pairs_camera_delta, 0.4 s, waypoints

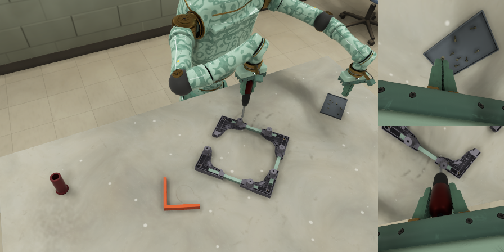R 234 -144 1288, -1 65 76, -93 28 -24, 32. L 728 -153 1496, 0 66 75, -98 14 -13, 2. Base. Camera 1086, 0 -66 -75

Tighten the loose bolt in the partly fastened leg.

R: position x=+5 y=+4 z=+1 rotation rx=+0.1 ry=+0.2 rz=-0.1 grip=-32 | L: position x=+0 y=+0 z=+0 rotation rx=+0.0 ry=-0.2 rz=+0.2 grip=-2 | base forward=+0 left=+0 turn_left=+0.0
